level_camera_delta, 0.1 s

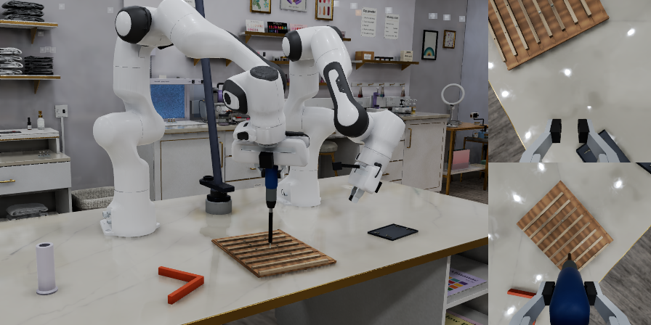R 76 256 1300, 10 93 34, 96 0 -28, 34. L 343 370 1494, -43 90 -10, -2 10 99, 19. Camera 509, 0 17 98, 100 -1 0

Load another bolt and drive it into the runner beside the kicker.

R499512496499500500466 L548502518498518480502
